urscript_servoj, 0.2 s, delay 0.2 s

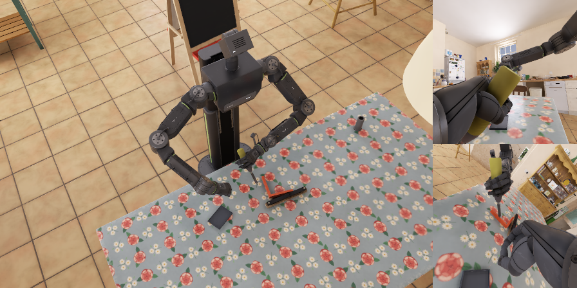R joints 71 70 -86 92 122 -59 -75, 473 -302 902, 1 5 -100, 14 99 5, 0, tips 14 34 90, 16 42 91, 5 38 53, -9 36 47, -19 35 43. L joints 43 26 -84 107 -8 -1 93, 360 -162 922, -21 -83 -52, -62 53 -58, 0, tips 14 -39 99, 18 -43 106, 5 -34 100, -10 -38 103, -22 -42 91. Torso joints 733. Base. Camera 1294 -691 2513, -55 25 -80, 49 87 -6
servoj([1.2312, 1.2226, -1.5053, 1.6053, 2.1354, -1.0320, -1.3094]) # right
rq_move(255) # right
set_thumb([0.014, 0.034, 0.090]) # right
set_index([0.016, 0.042, 0.091]) # right
set_middle([0.005, 0.038, 0.053]) # right
set_ring([-0.009, 0.036, 0.047]) # right
set_little([-0.019, 0.035, 0.043]) # right
servoj([0.7575, 0.4568, -1.4633, 1.8627, -0.1480, -0.0241, 1.6213]) # left
rq_move(255) # left
set_thumb([0.014, -0.039, 0.099]) # left
set_index([0.018, -0.043, 0.106]) # left
set_middle([0.005, -0.034, 0.100]) # left
set_ring([-0.010, -0.038, 0.103]) # left
set_little([-0.022, -0.042, 0.091]) # left
set_torso([0.733])
set_base([0.000, 0.000, 0.0000])

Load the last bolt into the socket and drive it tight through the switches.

servoj([1.2308, 1.2233, -1.5054, 1.6064, 2.1354, -1.0313, -1.3095]) # right
rq_move(254) # right
set_thumb([0.015, 0.038, 0.088]) # right
set_index([0.017, 0.037, 0.089]) # right
set_middle([0.005, 0.038, 0.052]) # right
set_little([-0.018, 0.035, 0.043]) # right
servoj([0.8203, 0.5005, -1.3527, 1.7784, 0.0674, -0.0160, 1.7944]) # left
set_thumb([0.019, -0.062, 0.085]) # left
set_index([0.016, -0.017, 0.091]) # left
set_middle([0.004, -0.033, 0.099]) # left
set_little([-0.022, -0.040, 0.091]) # left
set_base([0.000, 0.000, -0.0004])
